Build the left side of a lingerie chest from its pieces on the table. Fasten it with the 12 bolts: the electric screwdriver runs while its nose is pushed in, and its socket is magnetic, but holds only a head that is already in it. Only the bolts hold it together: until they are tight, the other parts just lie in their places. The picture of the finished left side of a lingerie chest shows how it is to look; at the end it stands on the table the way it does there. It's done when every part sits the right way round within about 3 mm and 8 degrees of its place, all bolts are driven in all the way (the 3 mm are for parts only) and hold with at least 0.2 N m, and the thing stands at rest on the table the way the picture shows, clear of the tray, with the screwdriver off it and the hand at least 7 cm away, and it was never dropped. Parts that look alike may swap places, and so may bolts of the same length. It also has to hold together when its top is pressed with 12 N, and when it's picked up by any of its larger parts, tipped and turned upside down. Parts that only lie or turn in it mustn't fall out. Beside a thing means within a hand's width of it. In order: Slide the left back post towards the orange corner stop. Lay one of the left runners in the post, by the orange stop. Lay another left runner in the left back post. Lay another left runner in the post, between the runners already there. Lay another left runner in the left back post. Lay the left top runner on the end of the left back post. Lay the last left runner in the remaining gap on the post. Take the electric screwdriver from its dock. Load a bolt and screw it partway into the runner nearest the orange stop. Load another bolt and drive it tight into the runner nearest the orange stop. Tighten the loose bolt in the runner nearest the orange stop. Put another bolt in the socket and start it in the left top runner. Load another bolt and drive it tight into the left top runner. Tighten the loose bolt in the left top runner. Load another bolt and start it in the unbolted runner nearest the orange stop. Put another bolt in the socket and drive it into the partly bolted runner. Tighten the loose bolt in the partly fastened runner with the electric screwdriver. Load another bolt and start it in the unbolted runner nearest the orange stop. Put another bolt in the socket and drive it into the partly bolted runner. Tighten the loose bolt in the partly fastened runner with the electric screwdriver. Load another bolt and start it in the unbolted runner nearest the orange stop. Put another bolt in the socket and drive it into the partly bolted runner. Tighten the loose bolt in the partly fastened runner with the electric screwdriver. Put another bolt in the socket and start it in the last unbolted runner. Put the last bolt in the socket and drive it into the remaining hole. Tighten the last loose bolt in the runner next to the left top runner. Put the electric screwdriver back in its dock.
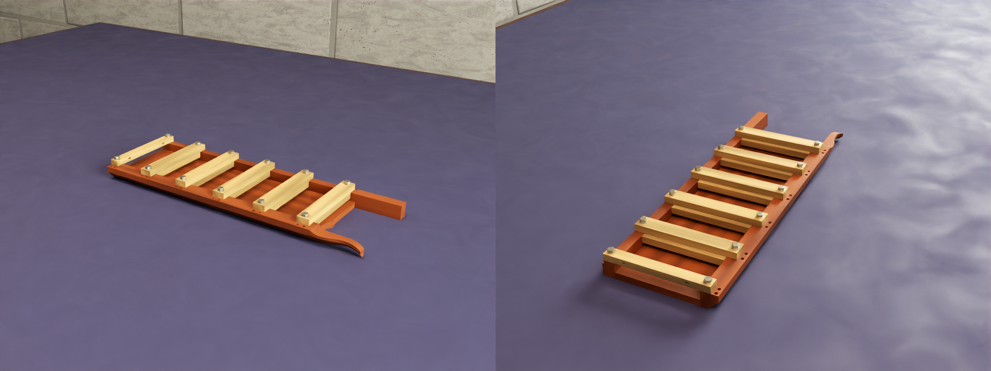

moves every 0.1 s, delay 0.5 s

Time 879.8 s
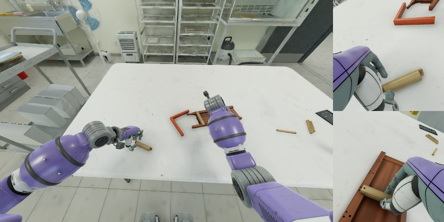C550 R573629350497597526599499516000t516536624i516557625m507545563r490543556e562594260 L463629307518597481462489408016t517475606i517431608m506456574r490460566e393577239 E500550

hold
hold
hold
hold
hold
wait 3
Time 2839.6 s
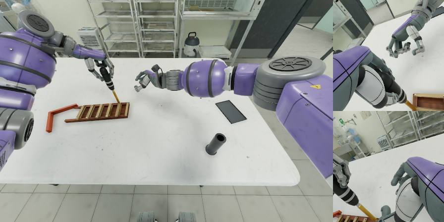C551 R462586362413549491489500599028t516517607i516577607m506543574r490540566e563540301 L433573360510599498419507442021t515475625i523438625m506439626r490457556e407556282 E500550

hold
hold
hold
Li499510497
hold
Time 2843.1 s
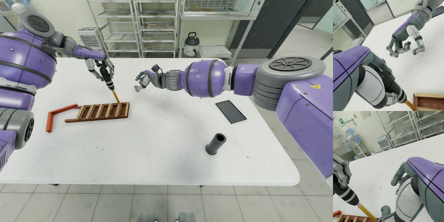C551 R461586362413549491489500599028t516517607i516577607m506543574r490540566e563540301 L433573360510599498419507442021t515475624i524438625m506439626r490457556e407556283 E500550

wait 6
Lt502478493
hold
hold
Lt502478494
hold
hold
hold
Li499510497
hold
hold
hold
hold
hold
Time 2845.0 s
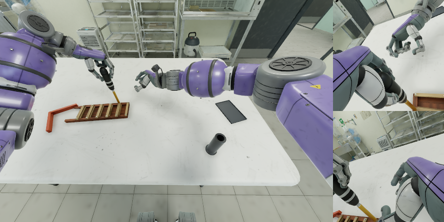C551 R462586362413549491489500599028t516517607i516577607m506543574r490540566e563540301 L433573360510599498419507442022t515475624i524438625m506439625r490457556e407556283 E500550

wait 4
Lt503478493
hold
hold
Lt502478494
hold
Lt501478494
hold
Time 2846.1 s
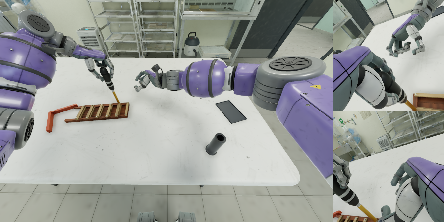C551 R462586362413549491489500599028t516517607i516577607m506543574r490540566e563540301 L433573360510599498419507442021t516475624i525438625m506439625r490457556e407556283 E500550

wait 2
R498500500
R489500499
R477501499
R466502498
R460502498
R460501498
R462499497500501500500
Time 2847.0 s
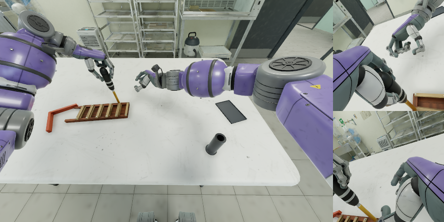C551 R461586362413549491489500599028t516517607i516577607m506543574r490540566e563540301 L433573360510599498419507442021t516475624i525438625m506439625r490457556e407556283 E500550

R467499497
R473499497t500503500i500497500
R481500498m500500499
R486500498t500510498i501490497m500500497r500500498
R492500499t502517495i503484494r500500497
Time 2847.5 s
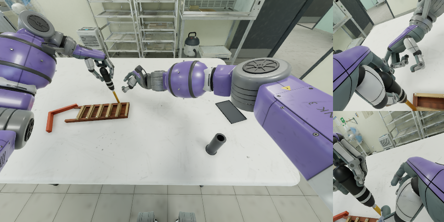C551 R445586361413549490489500599028t516517607i516577607m506543574r490540566e549542302 L433573360510599498419507442021t516475624i525438625m506439625r490457556e407556283 E500550

Rt502518495i503484494m500500497r500500497
Rt501494501i499506503m500500502r500500502
Rt500496501i500499502r500500502 L501501500
Rt500505498i501492498m500501500r499500500
Rt501516494i503482492m500500497r500500497
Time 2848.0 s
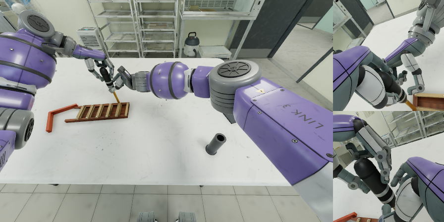C551 R432586360413549491490500599019t516523606i517570606m507543573r490541565e536542301 L433573360510599498419507442021t516475624i525438625m506439625r490457556e407556283 E500550

Rt501519493i503482491
Rt502520492i504481491m500500497r500500497
Rm500500497r500500497
Ri504480490m500500497
Rt502520490m500500497r500501497
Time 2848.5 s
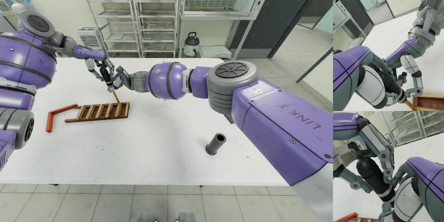C551 R432586360413549491490500599016t517524606i518566606m506543573r490541565e536543301 L433573360510599498419507442021t515475624i525438625m506439625r490457556e407556283 E500550

Rm500500497r500501497
Rm500500497
Rm500500497r500501498
Rm500501498
Rr500501499
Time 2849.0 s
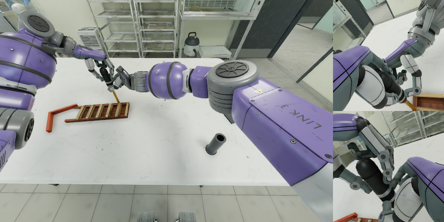C551 R432586360413549491490500599014t517525607i517566607m507544568r490541560e536542301 L433573360510599498419507442021t515475624i525438625m506439625r490457556e407556283 E500550

Rm500501499r500501499 Lt503477494
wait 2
Lt503477493
hold
Li497509497
hold
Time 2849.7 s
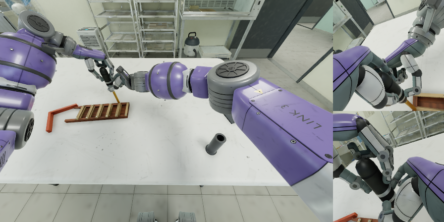C551 R432586360413549491490500599015t517526607i518566608m507545563r490543556e536542301 L433573360510599498419507442021t515475625i525438625m506439625r490457556e407556283 E500550

Ri504480488
hold
hold
hold
hold
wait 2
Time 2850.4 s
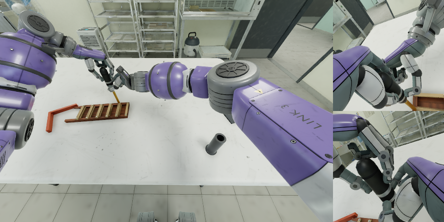C551 R432586360413549491490500599015t517526607i517566608m507545563r490543556e536542301 L433573360510599498419507442022t515475624i523438625m506439625r490457556e407556283 E500550

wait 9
Li499509497
hold
R499503499 L500502500
R498506499 L500504501
R498507500 L500504501
R498507500 L500504500
R498507499499500500500t501520490
Ri504480489
L501502501
R499506500e499507498
hold
